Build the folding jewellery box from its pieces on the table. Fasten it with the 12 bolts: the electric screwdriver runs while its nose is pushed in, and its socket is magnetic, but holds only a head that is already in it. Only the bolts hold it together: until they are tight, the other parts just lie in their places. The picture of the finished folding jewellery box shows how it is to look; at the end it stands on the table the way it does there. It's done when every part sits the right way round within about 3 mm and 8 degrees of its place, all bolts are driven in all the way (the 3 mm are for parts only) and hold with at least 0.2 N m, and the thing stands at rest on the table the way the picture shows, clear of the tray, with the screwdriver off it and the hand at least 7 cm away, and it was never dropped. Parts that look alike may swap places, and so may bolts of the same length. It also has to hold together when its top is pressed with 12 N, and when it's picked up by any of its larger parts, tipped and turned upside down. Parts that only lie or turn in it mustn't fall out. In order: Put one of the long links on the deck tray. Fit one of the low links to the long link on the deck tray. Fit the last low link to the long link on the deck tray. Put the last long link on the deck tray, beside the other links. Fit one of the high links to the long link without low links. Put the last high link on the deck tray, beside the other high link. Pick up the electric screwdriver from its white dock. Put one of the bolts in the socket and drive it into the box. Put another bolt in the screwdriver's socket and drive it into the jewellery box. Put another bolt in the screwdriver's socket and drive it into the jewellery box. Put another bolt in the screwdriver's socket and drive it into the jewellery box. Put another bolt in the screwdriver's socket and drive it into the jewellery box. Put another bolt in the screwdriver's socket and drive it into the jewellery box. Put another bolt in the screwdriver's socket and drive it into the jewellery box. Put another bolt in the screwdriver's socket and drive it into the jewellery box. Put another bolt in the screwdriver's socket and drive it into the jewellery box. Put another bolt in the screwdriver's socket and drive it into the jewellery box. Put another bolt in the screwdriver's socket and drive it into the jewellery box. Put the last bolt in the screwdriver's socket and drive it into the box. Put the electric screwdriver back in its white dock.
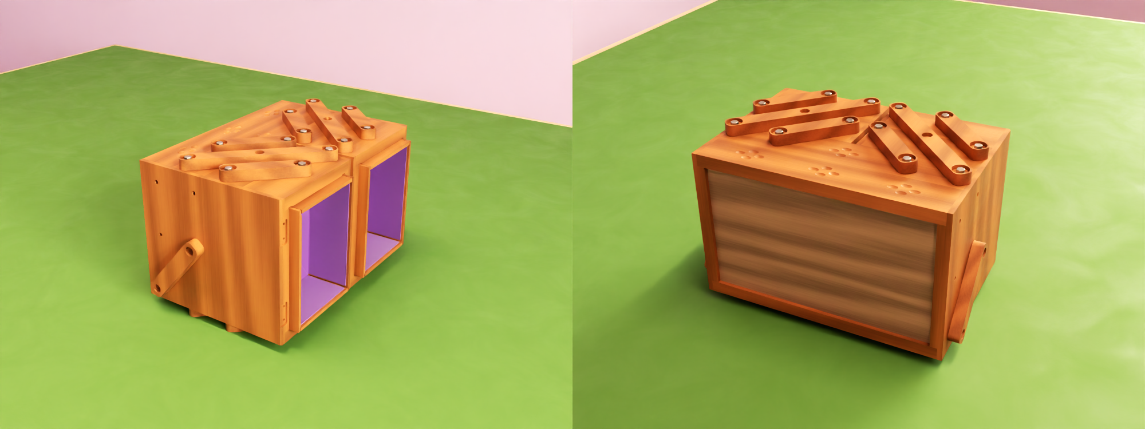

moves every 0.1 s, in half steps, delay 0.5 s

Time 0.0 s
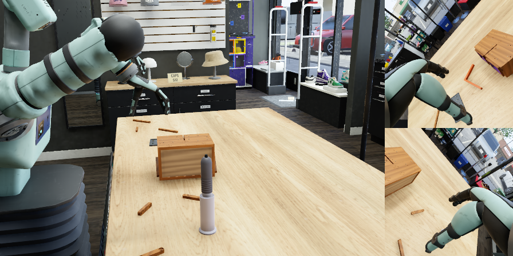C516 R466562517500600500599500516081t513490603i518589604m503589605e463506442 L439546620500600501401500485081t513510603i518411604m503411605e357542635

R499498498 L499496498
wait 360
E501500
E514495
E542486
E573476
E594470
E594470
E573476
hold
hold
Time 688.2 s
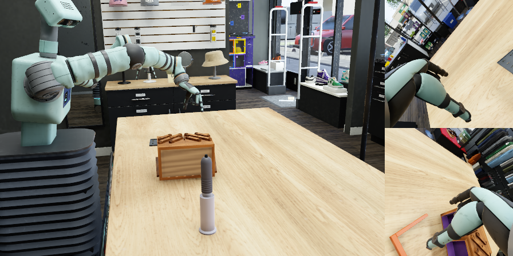C516 R499587635497600495576500435055t513493604i513586605m506536562e445526588 L442564723503600500400503492055t512507604i512414605m505463562e363567742

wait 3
Rm500500501
Rt500499500i502500500m499500507
Rt500498500i504502500m499506524
Rt500497499i506503499m499528538
Rt500497499i505503499m501548534
Ri502502500m502547519
Ri502501500m500527504
Ri501500500m500512500
hold
hold
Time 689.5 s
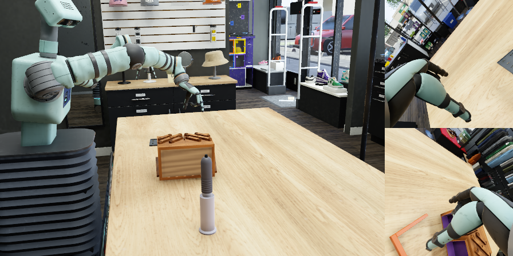C516 R499587635497600495576500435065t513491604i518588604m505550595e445526588 L442564723503600500400503492055t512507604i512414605m505463562e363567742

hold
hold
R496496499502500502500
R496494501507498505500
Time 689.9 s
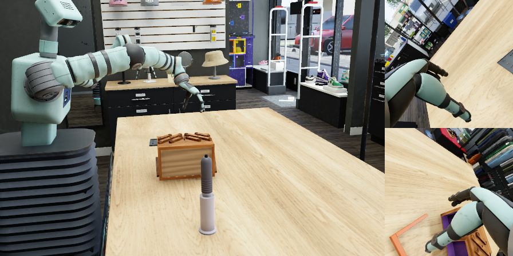C516 R499587635497600495576500435081t513490603i520588605m505588605e445526588 L442564723503600500400503492055t512507604i512414605m505463562e363567742

R496494503510496511500e507514493
R497492505514496514500
R499488504518496515500e512518484
R501482504523494519500
R506476499527492520500e514522474
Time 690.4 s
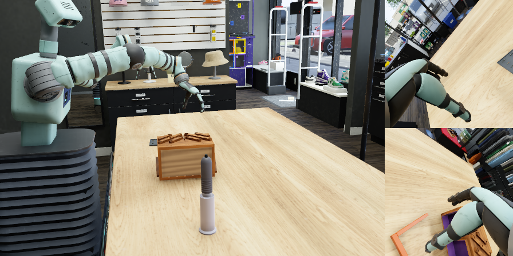C516 R499587635495600497577501436081t513490603i520587605m505589606e445526587 L442564723503600500400503492055t512507604i512414605m505463562e363567742

R513470492532492522500e517528467
R518466483535494521500e517526463
R526462472539494520500e518528457
R536454456541494518500e517526451
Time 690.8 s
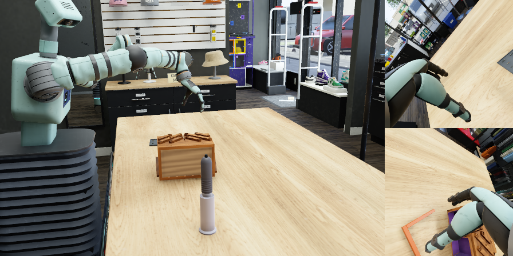C516 R499584637482598510578521440081t513490603i520587605m505589606e448528582 L442564723503600500400503492055t512507604i512414605m505463562e363567742

R545454437545496516500e516530445
R551452420548500513500e511530440
R553454397550502509500e509532436
R556458376551504503500e506534430
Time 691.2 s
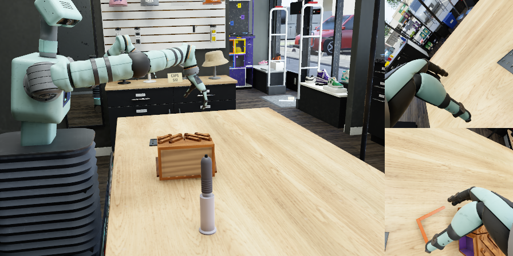C516 R502578636468590530576544451081t513489603i520587605m505589606e451532576 L442564723503600500400503492055t512507604i512414605m505463562e363567741

R553466357550506499500e501532427
R549474339547508493500e495532424
R541480324547512489500e490532421
R527488312544516485500e484532419
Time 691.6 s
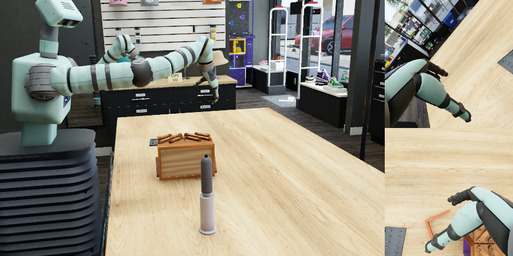C516 R514566619458567561570567475081t513489603i520587605m505589606e454540558 L442564723503600500400503492055t512507604i512414605m505463562e363567742

R514494306541518480500e478528420
R499498304537520476500e472524421
R483504306533520475500e468524424
R470506314528522472500
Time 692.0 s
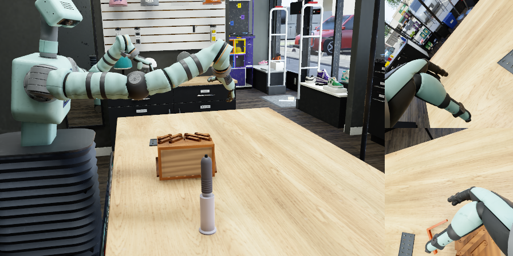C516 R526559585465542584572569496081t513489603i520587605m505589606e453548540 L442564723503600500400503492055t512507604i512414605m505463562e363567742

R460506324524524470500e462520433
R451502335520524469500
R444502353516522469500e459510443
R440500365512522470500
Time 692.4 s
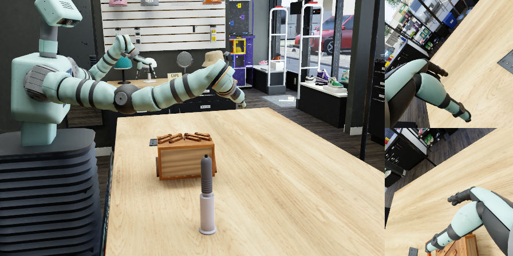C516 R529558547481522596582557503081t513489603i520587605m505589606e449553527 L441564723503600500400503492055t512507604i512414605m505463562e363567741

R440500382508520473500e463506457
R440496398504520475500
R445494415503518477500e467502469
R449492429501516480500
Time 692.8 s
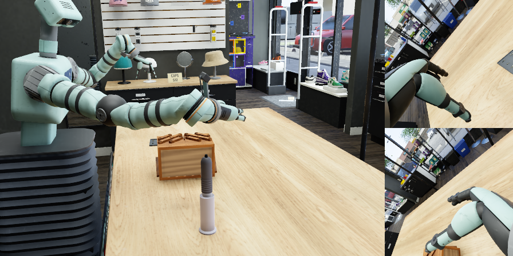C516 R519559505504506600594534494081t513489603i520587605m505589606e438558508 L441564723503600500400503492055t512507604i512414605m505463562e363567742

R455490442501512482500
R463492455500510484500
R471492468500508488500
R481494481499506494500
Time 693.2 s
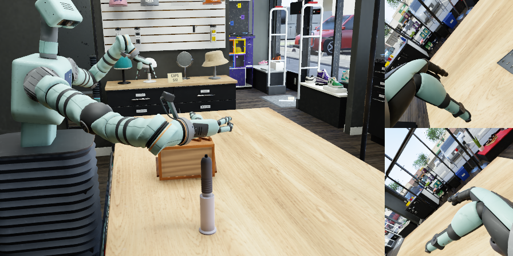C516 R507559480520499598597516480081t513489603i520587605m505589606e430560499 L442563723503600500400503492055t512507604i512414605m505463562e363567742

R489494492499502496500
R494496499500500498500
hold
hold
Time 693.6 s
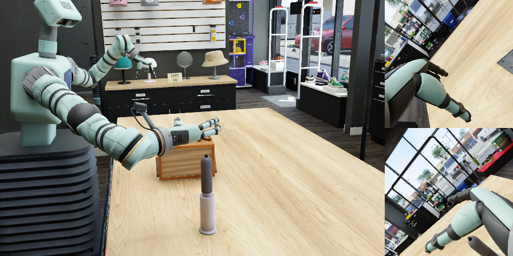C516 R499558469528495596596504472081t513489603i520587605m505589606e424560494 L441563723503600500400503492055t512507604i512414605m505463562e363567742

hold
hold
hold
hold
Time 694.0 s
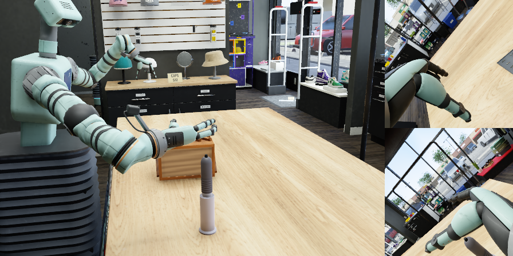C516 R498558468529495596596503471081t513489603i520587605m505589606e423560493 L442564723503600500400503492055t512507604i512414605m505463562e363567742

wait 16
R496504503500504500500t500501500i500502499e513522516
R494518501500510500500
R494538503500520500500t500502501i500501500m500498500
R494556503502528500500
R493568505502532500500t500502501i501500500m500497500
R493572505502534502500i500499500
R493572505500536502500t500503501i500497500m500497500e500572571
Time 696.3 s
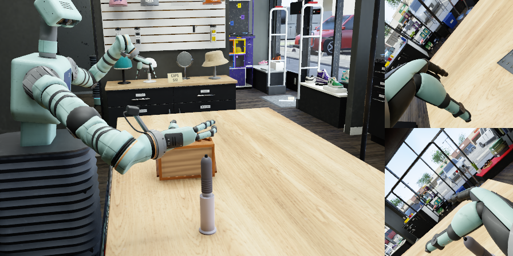C516 R498560468533495594595503467081t513490603i520586605m505589606e425565496 L442564723503600500400503492055t512507604i512414605m505463562e363567742

R492574503500536500500t500509502i500498501
R499572508502536500500t500519503i500493502m500493501
R509568517502534502500t501530500i499487502m500487500
R524548527500526500500t501534497i499484502m500484499e516518568
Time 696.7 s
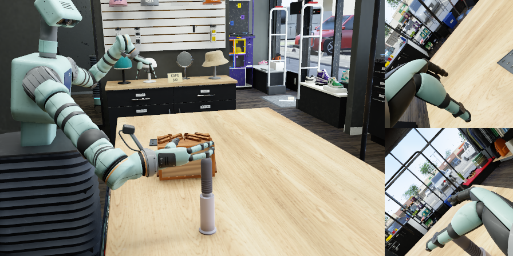C516 R498575468555495584584504446081t513492604i520586605m505587606e425586510 L442564723503600500400503492055t512507604i512414605m505463562e363567742

R542518536t501524496i499488501
R546500540500502500500t499475499i501510498m500509500
R543496534t499465499
R541496532t498461497m500512500
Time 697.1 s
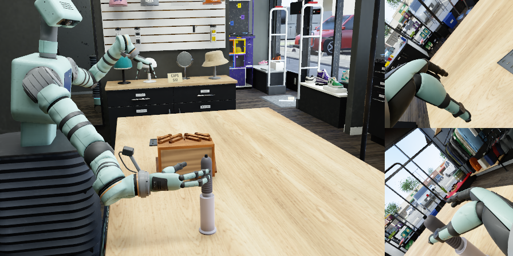C516 R499592469575496566566505425056t513510607i520578607m505579606e425598526 L442563723503600500400503492055t512507604i512414605m505463562e363567742

R532496528t499480496
R524494523t500496499
R519492519t500504501e515490516
R516494514
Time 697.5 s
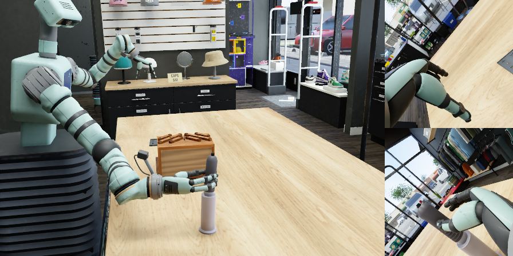C516 R508594476579496561562505421057t513508606i520578607m505578606e429597534 L441563723503600500400503492055t512507604i512414605m505463562e363567742

R514496512
R509496509
R505496503
Rt500501500
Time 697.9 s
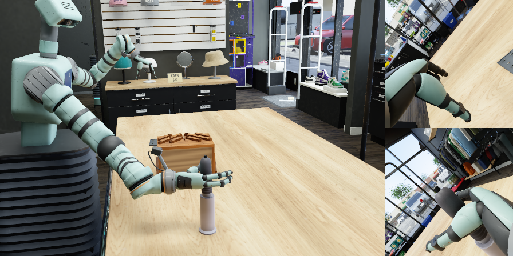C516 R515594482579496561562505421077t512493604i520582606m505583605e432595538 L442564723503600500400503492055t512507604i512414605m505463562e363567742

hold
hold
hold
hold
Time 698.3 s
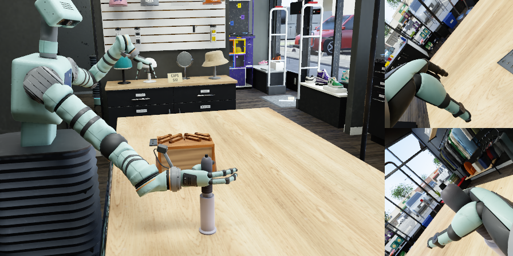C516 R517594484579496562562505421075t512495604i520582606m505583605e433595539 L442564723503600500400503492055t512507604i512414605m505463562e363567742

Rm500499500
Rt500498500i498502499m499491500
Rt500496500i495505499m499469488
Rt500495499i494506498m499457468
Rt501496499i495504499m500467462
Ri497501499m501485473
Rm500496489
Rt500499500m501498494
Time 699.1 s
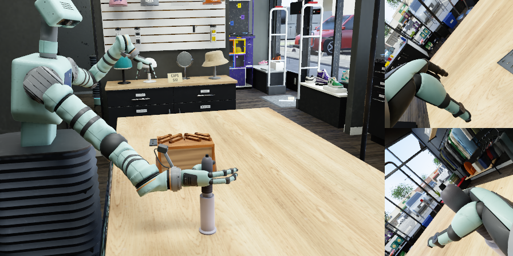C516 R517594484579496562562505421073t512495604i519583605m505577605e433595539 L442564723503600500400503492055t512507604i512414605m505463562e363567742

Rm500499495
Rm501500495
Ri500499500
Ri500495500m500500497
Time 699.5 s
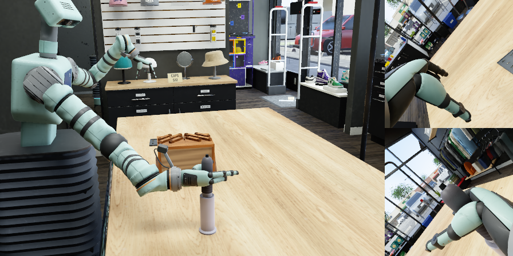C516 R517594484579496562562505421059t513490603i513587605m505538568e433595539 L442564723503600500400503492055t512507604i512414605m505463562e363567742

Ri500496500m500500498
Ri500499499
Ri500502499
Ri500503498
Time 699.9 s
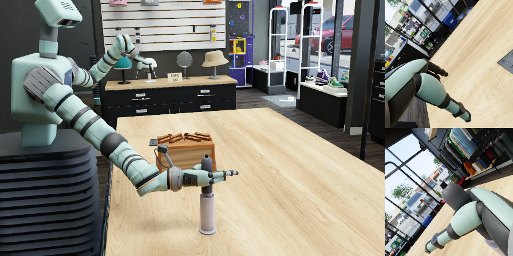C516 R517594484579496562562505421059t513489603i513585605m505537565e433595539 L442564723503600500400503492055t512507604i512414605m505463562e363567742

Ri500505498
Rt500510502i500498500m500499497
Rt500523504i500485501
Rt501535502i502471498
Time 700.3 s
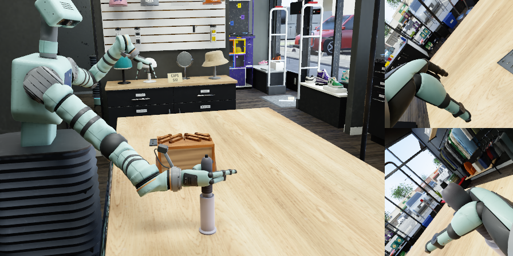C516 R517594484579495562562505421055t513490603i513577607m505537565e433595539 L442564723503600500400503492055t512507604i512414605m505463562e363567742

Rt501532500i502474497
Rt502532494i503475491
Rt503533484i504477482
Rt503540480i505470479
Rt503533483i504477486
Ri504478488
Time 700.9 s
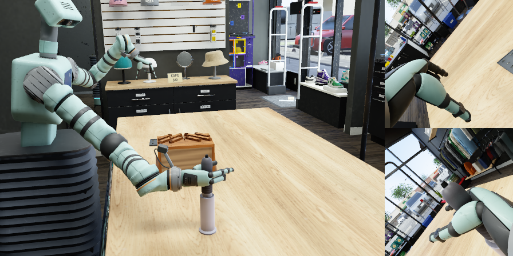C516 R517594484579495562562505421019t513514607i514553608m505537564e433595539 L442564723503600500400503492055t512507604i512414605m505463562e363567742

Ri504479486
Rt508520489i503488491
Rt507518491
hold
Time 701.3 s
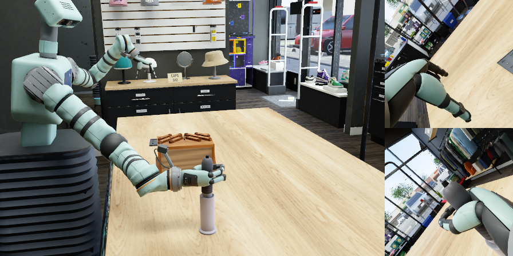C516 R517594484579496562562505422000t511532603i516536601m505537564e433595539 L442564723503600500400503492055t512507604i512414605m505463562e363567742

Ri503489492
hold
Ri502490492
R498496500
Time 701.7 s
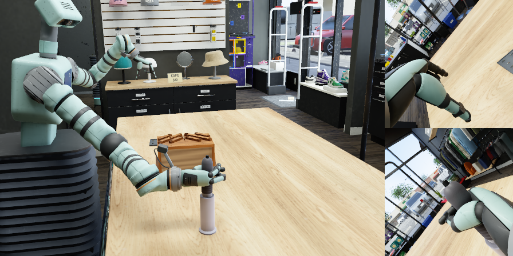C516 R517594484579496562562505421000t509542599i517527597m505537564e433595539 L442564723503600500400503492055t512507604i512414605m505463562e363567742

R498496498
R497498496i502491493
R497498496
R497498496
Ri502491494
hold
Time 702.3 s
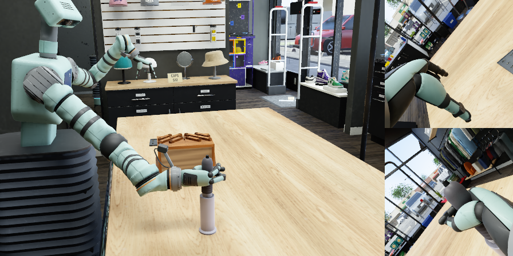C516 R517594484579496562562505421000t510542599i517526597m505537564e433595539 L442564723503600500400503492055t512507604i512414605m505463562e363567742

hold
Rt506517492i502490492
hold
hold
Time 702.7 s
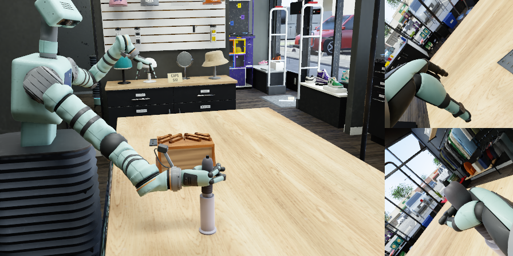C516 R517594484579496561561505421000t510542599i517526597m505537564e433595538 L442564723503600500400503492055t512507604i512414605m505463562e363567742

Rt506518491
Ri502491494
hold
R497490496
R497474494
R499456496t507517492
R500444498
R498438500i503490492
R496436503e515482504
R496436503
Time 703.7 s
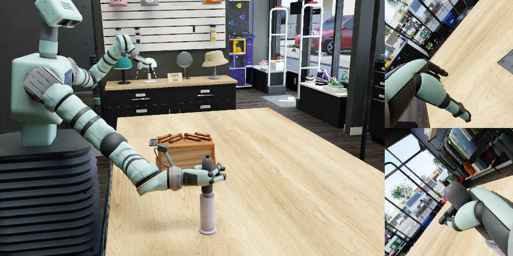C516 R518592483579496561561505421000t510543598i517527598m505537564e434594538 L442564723503600500400503492055t512507604i512414605m505463562e363567742

R498436500i502491494
R498436498
R498436498t507517491e518476497
R496444499
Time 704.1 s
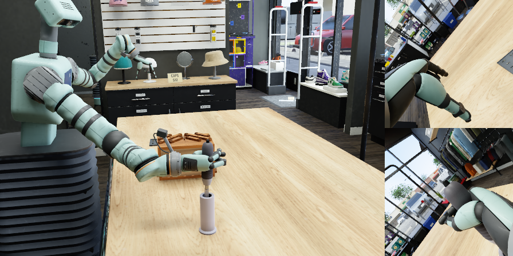C516 R518579483579495561562505421000t510543599i517526597m505537564e436591539 L442564723503600500400503492055t512507604i512414605m505463562e363567742

R496456499
R498470498t506517492i502490492
hold
Rt507516492
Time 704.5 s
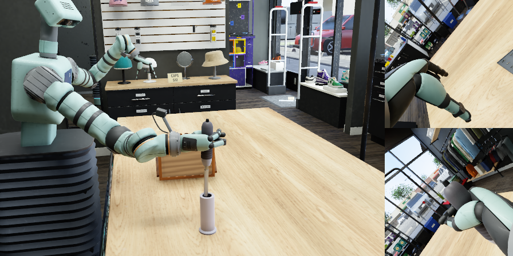C516 R518566483579495561562505421000t510543598i517527597m505537564e439587538 L442564723503600500400503492055t512507604i512414605m505463562e363567742

Rt507517492i502492494
hold
hold
Rt507518491
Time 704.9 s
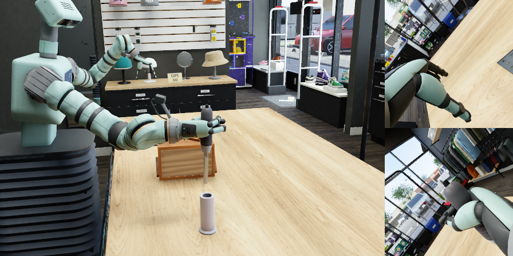C516 R518560482579495561562505421000t510543598i517526596m505537564e441585537 L442564723503600500400503492055t512507604i512414605m505463562e363567742

hold
hold
Ri502492495
hold
hold
Rt507517492i502491493
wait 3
Rt507517491i502492495
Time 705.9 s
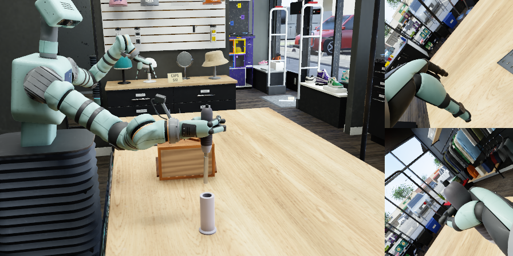C516 R518560482579495561562505421000t510543598i517527597m505537564e441585537 L442564723503600500400503492055t512507604i512414605m505463562e363567742

hold
Ri502492494
Ri502491493
Rt507516492
hold
Rt507517492i502492495
hold
hold
Ri502491493
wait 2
Ri502492495
hold
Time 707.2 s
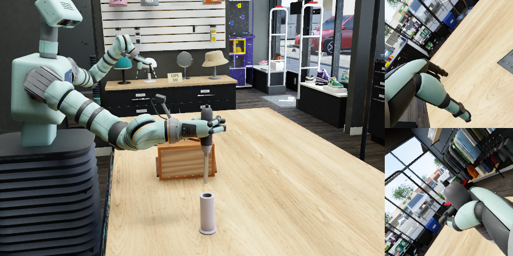C516 R518560482579495561562505421000t510543599i517527597m505537564e441585537 L442564723503600500400503492055t512507604i512414605m505463562e363567742

Ri502492494
Ri502490493
Ri502491493
Rt507518491i502492494
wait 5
Ri501493495
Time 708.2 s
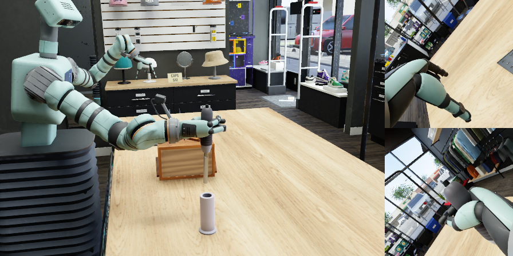C516 R518560482579495561562505421000t510543598i517526596m505537564e441585537 L442564723503600500400503492055t512507604i512414605m505463562e363567742

hold
hold
hold
Ri502492495
hold
hold
Ri502491493
hold
hold
Ri502493495
Rt508517491
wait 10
Ri501493496
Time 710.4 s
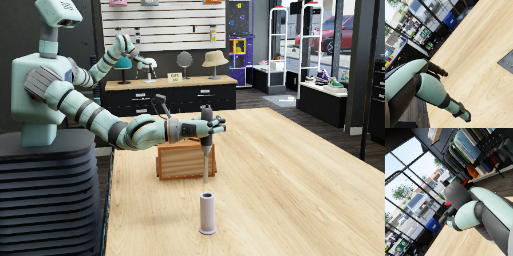C516 R518560482579495561562505421000t511543598i517527598m505537564e441585537 L442564723503600500400503492055t512507604i512414605m505463562e363567742

hold
hold
Ri502491493
Rt507517492
hold
Rt507517491i501493495
hold
hold
Ri502493495
Rt507516492
hold
hold
Rt507517492i501493496
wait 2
Ri502491493
hold
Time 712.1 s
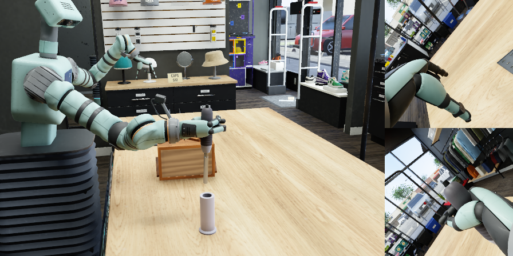C516 R518560482579495561562505421000t511543598i517527598m505537564e441585537 L442564723503600500400503492055t512507604i512414605m505463562e363567742

hold
Ri502493495
Rt508517491
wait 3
Ri501493496
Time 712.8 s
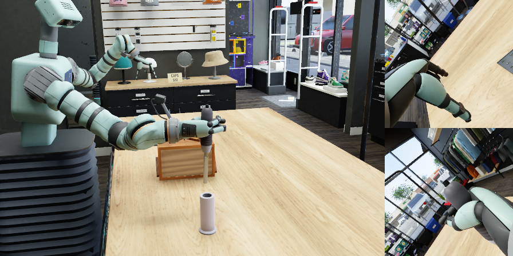C516 R518560482579495561562505421000t510543598i517526596m505537564e441585537 L442564723503600500400503492055t512507604i512414605m505463562e363567742

hold
hold
Ri502491493
hold
hold
Ri501493495
hold
hold
Ri502493495
hold
hold
Ri501493496
Ri501494496
Ri501493495
Ri502492494
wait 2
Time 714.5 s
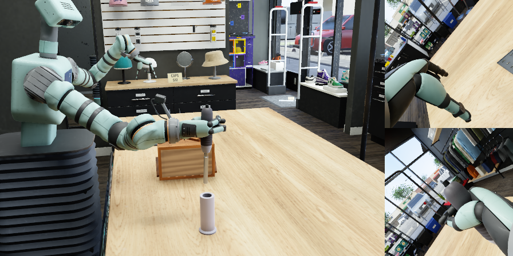C516 R518560482579495561562505421000t511543598i517527598m505536564e441585537 L442564723503600500400503492055t512507604i512414605m505463562e363567742

Ri501493496
hold
hold
Ri502491493
hold
hold
Ri501493495
hold
hold
hold
Ri502493495
hold
hold
Ri501494496
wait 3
Ri501493495
hold
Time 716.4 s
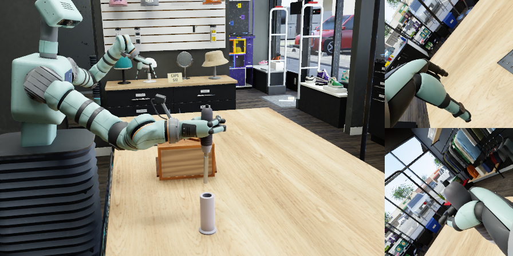C516 R518560482579495561562505421000t511543598i517526596m505536564e441585537 L442564723503600500400503492055t512507604i512414605m505463562e363567742

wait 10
Ri502493496
hold
hold
Ri502492494
hold
hold
hold
Rt507517491i501493496
hold
hold
Rt507516492i502491493
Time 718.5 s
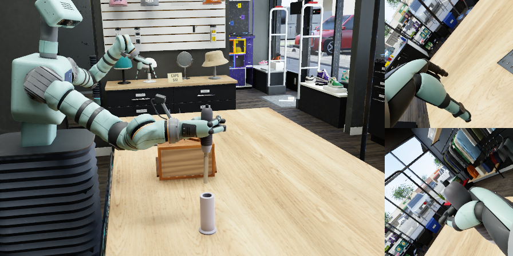C516 R518560482579495561562505421000t511544598i517526597m505536564e441585537 L442564723503600500400503492055t512507604i512414605m505463562e363567742

hold
hold
Ri501493495
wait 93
Lt500501500i500499500
Lt500502499i500498499
Rt508517492 Lt500503499i500497499
Lt500504499
hold
hold
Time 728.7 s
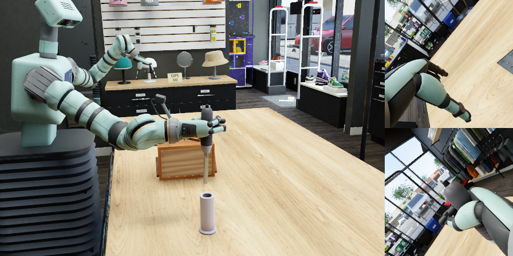C516 R518560482579495561562505421000t511544598i517526596m505536564e441585537 L442564723503600500400503492055t512507604i512414605m505463562e363567742

Rt508518491
hold
hold
hold
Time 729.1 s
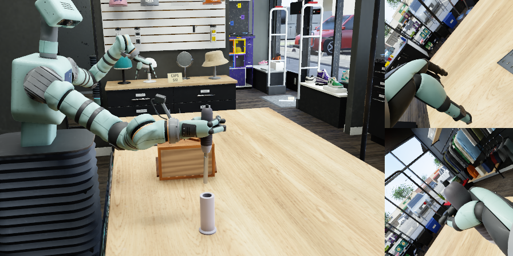C516 R518560482579495561562505421000t511543598i517526596m505536564e441585537 L442564723503600500400503492060t512510603i512412604m505463562e363567742

Rt507518491 L498498498
L504500487
L510504472500502500500t500497501i500502501
Ri502493496 L517512451498506500500t500492501i500507501
L523520434498506500500t500489498i500511496e537508492
L526530427498506500500t500488493i500512492
Ri502492494 L528536427498508500500t500489488i500512487
L526542431498508498500t501490488i501510490e547536479
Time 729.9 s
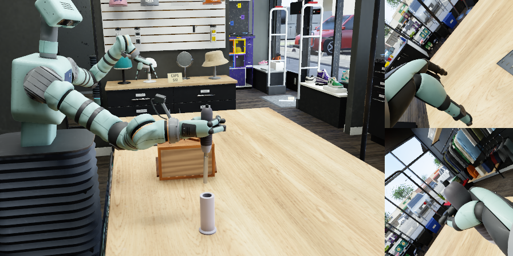C516 R518560482579495561562505421000t511543598i517526596m505536564e441585537 L443564720503600500400503493060t512511603i512412604m505463562e364566742

R496494501 L525550436498508498500t501489492i501510494
L523558440498508500500t501489496i501510498
Ri501493496 L520560444498508500500t501490499i501511500e529558461
L515566449498508498500t501490500i501512501
